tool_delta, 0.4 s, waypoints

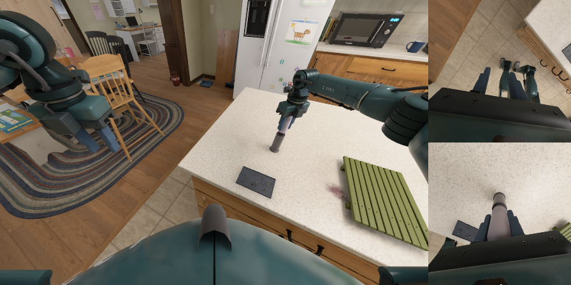R 314 399 501, 0 100 1, 96 -1 29, 33. L -265 248 235, 0 100 0, 100 0 0, 40. Base. Head 0 45. Camera 552, 0 71 71, 100 0 0

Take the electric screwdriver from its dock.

R501500478500500500467 B500500500 E499500
